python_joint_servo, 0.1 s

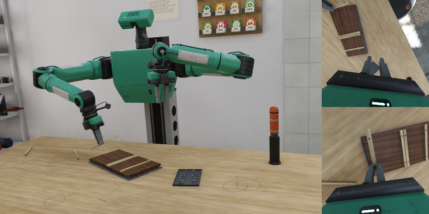R joints 90 22 -104 96 -83 65 -81, 556 11 86, -7 23 -97, 46 87 17, 9. L joints 89 64 -72 119 99 -103 -78, 483 305 270, 0 -5 -100, -70 71 -3, 24. Torso joints 580. Base. Camera 1797 937 528, -88 -43 -19, -42 90 -8
right.servo_j([1.576, 0.376, -1.811, 1.670, -1.451, 1.131, -1.416])
right.gripper.move(0.009)
left.servo_j([1.549, 1.112, -1.256, 2.080, 1.732, -1.790, -1.369])
left.gripper.move(0.024)
torso.move(0.580)
base.move(0.000, 0.000, 0.000)

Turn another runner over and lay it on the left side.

right.servo_j([1.597, 0.291, -1.873, 1.628, -1.514, 1.196, -1.383])
right.gripper.move(0.000)
left.servo_j([1.561, 1.106, -1.265, 2.079, 1.708, -1.833, -1.369])
